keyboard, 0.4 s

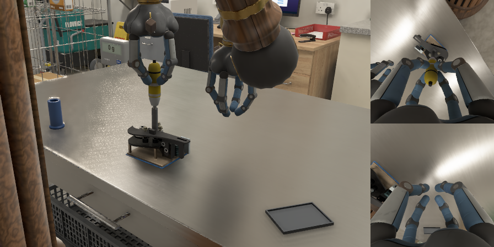R 131 381 1061, 0 100 -1, 88 0 -47, 28, tips 0 -24 179, 23 0 179, 0 23 179, -24 0 179. L -77 266 971, 3 100 1, -64 3 -77, 25, tips 0 21 177, 23 0 178, -1 -24 177, -21 2 178. Base. Camera 488, 0 37 93, 100 -1 0

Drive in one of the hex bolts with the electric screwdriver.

R> x1 L> x15
